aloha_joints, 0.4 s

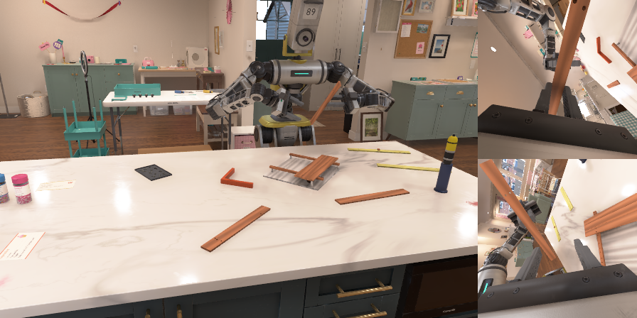R joints 31 50 -21 112 -65 74 5, 398 -127 250, 0 91 -41, 55 -34 -76, 64. L joints 46 48 -52 112 -40 40 -26, 400 12 290, 0 -100 0, 71 0 -71, 23. Torso joints 385. Base. Camera 1767 -745 559, -91 23 -34, 24 97 2
[0.798, 0.832, -0.909, 1.951, -0.700, 0.695, -0.459, 0.20, 0.542, 0.881, -0.372, 1.948, -1.137, 1.285, 0.083, 0.58, 0.385, 0.000, 0.000, 0.000]

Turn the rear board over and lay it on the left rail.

[0.798, 0.833, -0.909, 1.953, -0.699, 0.694, -0.458, 0.12, 0.445, 0.639, -0.320, 1.954, -1.086, 1.131, -0.141, 0.58, 0.385, 0.000, 0.000, 0.000]
